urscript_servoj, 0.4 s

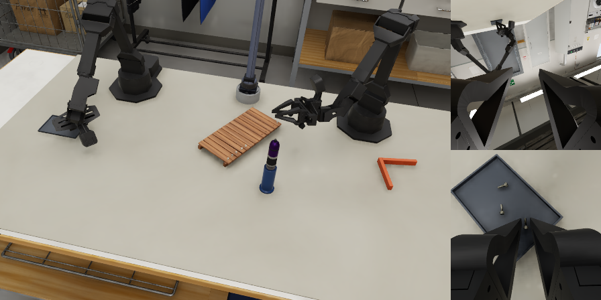R joints -2 22 111 -29 74 143, 370 -575 17, -39 -46 -80, -76 65 0, 11. L joints 35 0 141 138 59 10, 333 134 196, 34 -94 1, 91 33 26, 36. Camera 1261 138 887, -72 -12 -69, -21 98 4
servoj([-0.0309, 0.3849, 1.9292, -0.5064, 1.2984, 2.5013]) # right
rq_move(211) # right
servoj([0.6171, 0.0054, 2.4550, 2.4152, 1.0326, 0.1704]) # left
rq_move(118) # left

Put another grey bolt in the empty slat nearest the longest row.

servoj([-0.0302, 0.3863, 1.9303, -0.5088, 1.2971, 2.4988]) # right
rq_move(235) # right
